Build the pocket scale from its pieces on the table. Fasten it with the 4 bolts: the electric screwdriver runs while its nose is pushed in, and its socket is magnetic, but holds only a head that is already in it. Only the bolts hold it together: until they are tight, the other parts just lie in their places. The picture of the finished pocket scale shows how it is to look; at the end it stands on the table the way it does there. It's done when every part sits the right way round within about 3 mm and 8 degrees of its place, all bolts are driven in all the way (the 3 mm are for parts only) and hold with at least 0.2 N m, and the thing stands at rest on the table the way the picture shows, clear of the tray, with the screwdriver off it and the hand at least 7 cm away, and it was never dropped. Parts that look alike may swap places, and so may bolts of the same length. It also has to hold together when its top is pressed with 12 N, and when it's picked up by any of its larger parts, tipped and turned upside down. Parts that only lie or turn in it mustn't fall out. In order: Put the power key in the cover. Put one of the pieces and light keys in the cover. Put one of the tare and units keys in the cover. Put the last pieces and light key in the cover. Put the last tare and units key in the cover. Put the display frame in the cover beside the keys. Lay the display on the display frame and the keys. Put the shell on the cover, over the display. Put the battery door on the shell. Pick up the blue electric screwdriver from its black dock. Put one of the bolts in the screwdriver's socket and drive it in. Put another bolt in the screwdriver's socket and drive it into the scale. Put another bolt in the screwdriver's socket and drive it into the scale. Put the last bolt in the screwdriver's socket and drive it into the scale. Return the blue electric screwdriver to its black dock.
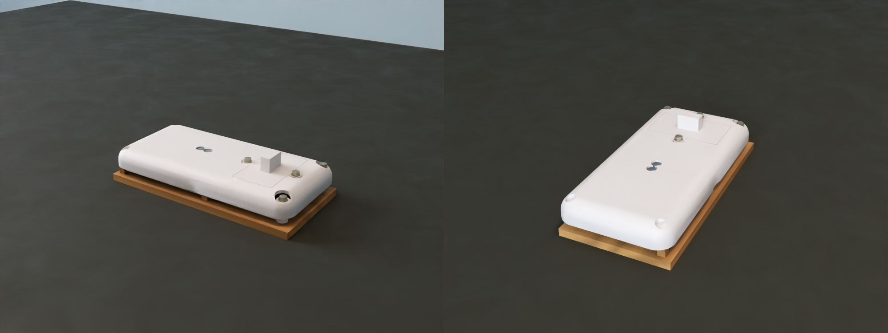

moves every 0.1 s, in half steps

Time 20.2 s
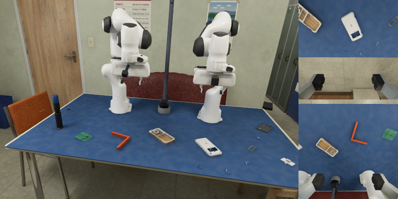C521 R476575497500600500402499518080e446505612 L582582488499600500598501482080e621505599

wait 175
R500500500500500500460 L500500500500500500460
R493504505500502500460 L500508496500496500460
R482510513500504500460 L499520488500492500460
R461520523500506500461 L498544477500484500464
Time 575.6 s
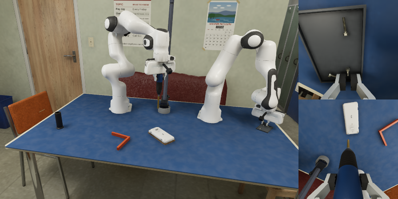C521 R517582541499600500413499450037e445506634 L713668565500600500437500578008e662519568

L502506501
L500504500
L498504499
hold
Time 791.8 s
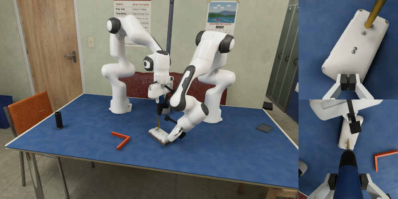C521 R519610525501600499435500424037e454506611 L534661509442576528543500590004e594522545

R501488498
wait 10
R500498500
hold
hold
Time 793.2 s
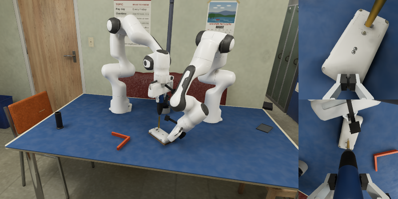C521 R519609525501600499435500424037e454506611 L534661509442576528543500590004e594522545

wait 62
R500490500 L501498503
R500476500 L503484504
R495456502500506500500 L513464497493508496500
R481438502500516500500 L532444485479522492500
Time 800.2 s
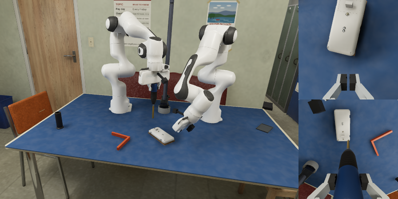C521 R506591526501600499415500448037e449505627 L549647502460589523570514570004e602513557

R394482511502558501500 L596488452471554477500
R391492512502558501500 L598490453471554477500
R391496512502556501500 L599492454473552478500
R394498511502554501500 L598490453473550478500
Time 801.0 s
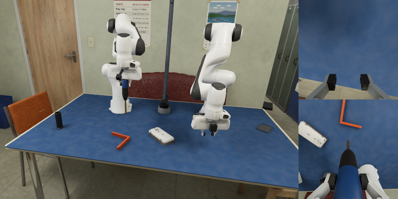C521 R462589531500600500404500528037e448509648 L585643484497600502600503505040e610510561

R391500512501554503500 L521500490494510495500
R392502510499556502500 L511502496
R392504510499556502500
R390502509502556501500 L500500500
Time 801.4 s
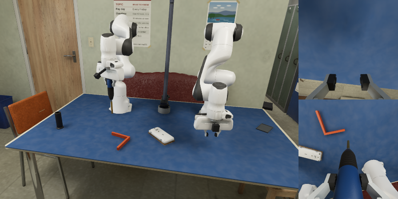C521 R440590534500600500423500563037e452511651 L588643482499600500600501500040e611510561

R389500511502556501500
R390500514501554503500
R390498514499554502500
R389496511499556502500
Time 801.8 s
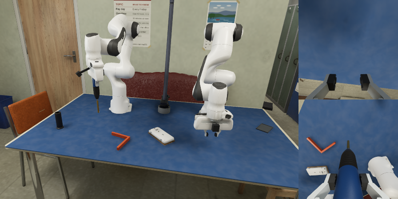C521 R417590537500600500454500589037e455510648 L588643482499600500600501500040e611510561

R387496510501556503500
R389498511501554503500
R390502509500554500500
R392504510500556500500
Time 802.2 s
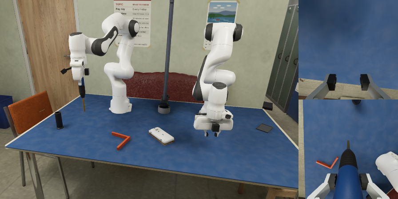C521 R394590540500600500493500600037e455507639 L588643482499600500600501500040e611510561

R392502510501556503500
R390498509501556503500
R390498509501554503500
R391500512499554502500
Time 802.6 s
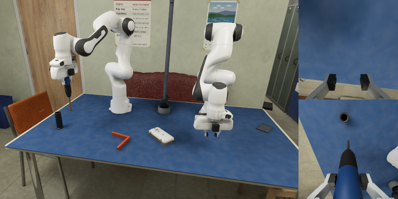C521 R371590543499600502533499594037e448505628 L588643482499600500600501500040e611510561

R401500510499550502500
R417500509499542502500
R436498506499530502500
R458498503499520502500
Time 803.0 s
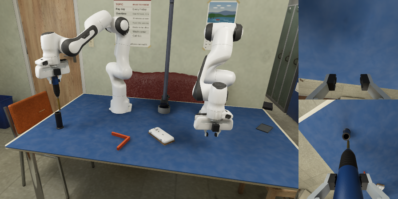C521 R354590545499600501561500580037e441505621 L588643482499600500600501500040e611510561

R477498502502512501500
hold
hold
hold
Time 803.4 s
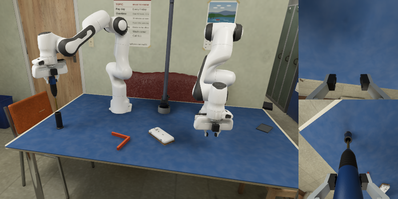C521 R351590545499600502565499576037e439505619 L588643482499600500600501500040e611510561

hold
R500498500
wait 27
R500502500
R501512498
R501522498498500499500
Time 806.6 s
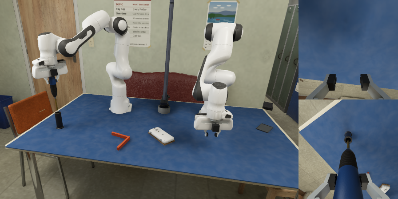C521 R351591545499600502565499576037e439505619 L588643482499600500600501500040e611510561

R501526498
R500528500
R502530501
R502536501
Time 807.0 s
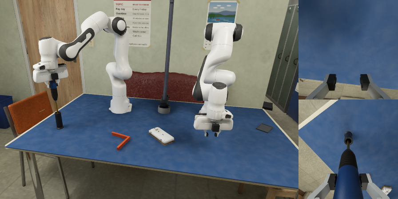C521 R351598545499600501565500576037e437505617 L588643482499600500600501500040e611510561

R500544500
R498554499
R498556499
R500554500
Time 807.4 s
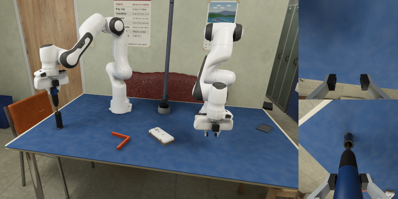C521 R351609545499600501565500576037e433506614 L588643482499600500600501500040e611510561

R501550503
R501542503
R502528501
R501516498
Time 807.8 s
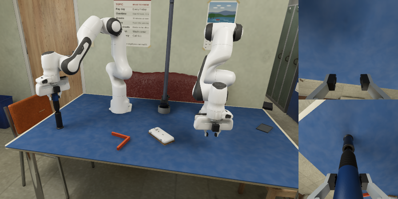C521 R351618545499600501565500576037e429506610 L588643482499600500600501500040e611510561

R500512500
R500510500
R500510500
R501506498
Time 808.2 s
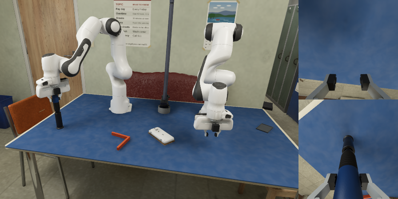C521 R351621545499600502565500576037e428507609 L588643482499600500600501500040e611510561

R502504496
hold
hold
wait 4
R501502498496500498519
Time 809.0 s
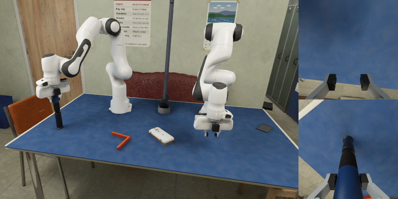C521 R351621545499600502565499576037e428507609 L588643482499600500600501500040e611510561

hold
hold
hold
hold
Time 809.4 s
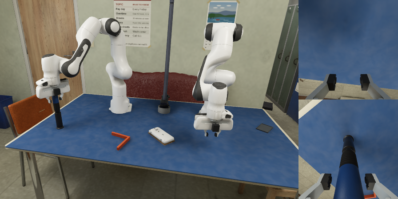C521 R351621545499600501565500576056e428507609 L588643482499600500600501500040e611510561

hold
hold
hold
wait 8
R500490500
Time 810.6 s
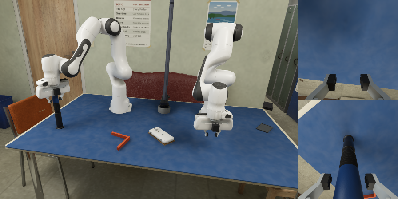C521 R351621545499600501565500576056e428507609 L588643482499600500600501500040e611510561

R500478500
R501458498
R501444498
R501436498
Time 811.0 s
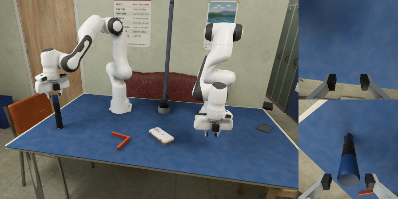C521 R351612545499600501565500576056e431506612 L588643482499600500600501500040e611510561

R502444501
R502458501
R500474500
R500488500500500500500
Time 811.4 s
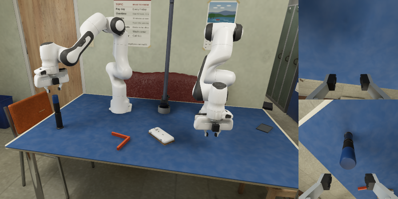C521 R351604545499600501565500576056e435505616 L588643482499600500600501500040e611510561

hold
hold
hold
hold
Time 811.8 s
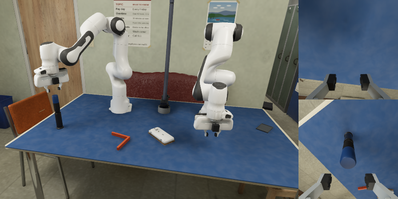C521 R351604545499600501565500576056e435505616 L588643482499600500600501500040e611510561

hold
hold
hold
hold
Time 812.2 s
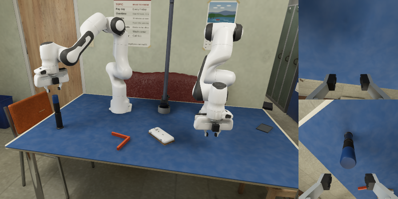C521 R351604545499600501565500576056e435505616 L588643482499600500600501500040e611510561

done
